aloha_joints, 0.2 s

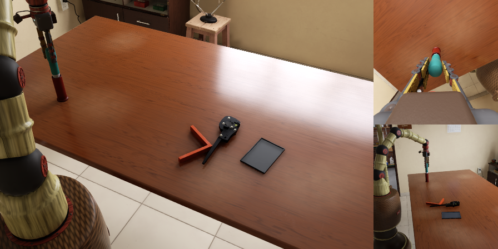R joints -67 19 18 76 1 65 67, 277 600 208, -1 2 -100, 0 -100 -2, 36. Torso joints 80. Base. Camera 56 -720 901, 41 64 -65, 84 -54 0
[-1.171, 0.333, 0.320, 1.325, 0.020, 1.140, 1.162, 0.27, 0.080, 0.000, 0.000, 0.000]

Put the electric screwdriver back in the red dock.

[-1.173, 0.333, 0.321, 1.326, 0.012, 1.140, 1.167, 0.44, 0.080, 0.000, 0.000, 0.000]
